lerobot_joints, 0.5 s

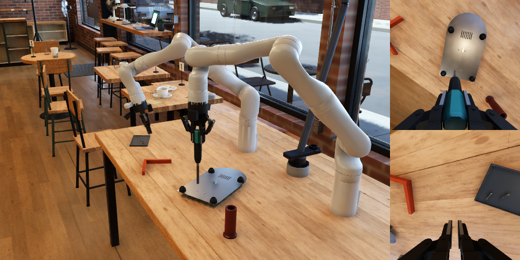R joints -21 52 23 68 -22 84 35, 508 -562 869, -22 27 -94, -20 -95 -22, 10. L joints 19 42 -39 62 25 84 88, 506 -8 1021, 0 0 -100, -63 78 1, 27. Camera 1146 1254 1576, -42 -84 -35, -90 44 0
{"right_j1.pos": -20.6, "right_j2.pos": 52.4, "right_j3.pos": 22.8, "right_j4.pos": 67.9, "right_j5.pos": -22.2, "right_j6.pos": 83.6, "right_j7.pos": 35.0, "right_grip.pos": 12, "left_j1.pos": 19.3, "left_j2.pos": 41.7, "left_j3.pos": -38.6, "left_j4.pos": 62.3, "left_j5.pos": 24.8, "left_j6.pos": 83.7, "left_j7.pos": 87.7, "left_grip.pos": 32}

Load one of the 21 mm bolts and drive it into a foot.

{"right_j1.pos": -20.0, "right_j2.pos": 59.0, "right_j3.pos": 31.1, "right_j4.pos": 60.1, "right_j5.pos": -23.8, "right_j6.pos": 83.2, "right_j7.pos": 18.4, "right_grip.pos": 11, "left_j1.pos": 19.4, "left_j2.pos": 41.7, "left_j3.pos": -38.6, "left_j4.pos": 62.2, "left_j5.pos": 24.8, "left_j6.pos": 83.9, "left_j7.pos": 87.8, "left_grip.pos": 20}
